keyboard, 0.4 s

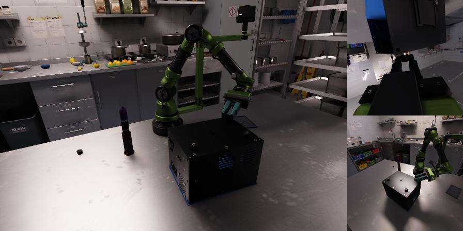R 198 317 681, -53 34 -77, 82 0 -57, 23. Camera 524, -1 42 91, 100 3 0

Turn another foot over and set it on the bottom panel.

> f10 x23
